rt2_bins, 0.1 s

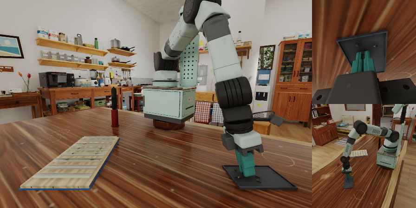R 297 416 27, -15 23 -96, -83 -55 0, 6. Camera 739 405 270, -82 -55 -16, -56 83 1

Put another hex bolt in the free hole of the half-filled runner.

0 127 127 128 128 128 147 246
